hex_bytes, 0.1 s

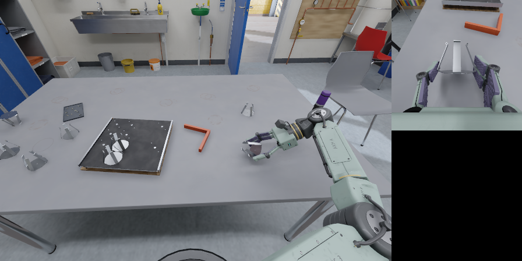R 232 513 455, -82 57 -3, -4 0 100, 73. Base. Camera 559, 0 67 74, 100 0 0

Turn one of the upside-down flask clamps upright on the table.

8127FD84A7FC8BF7F7760800800800
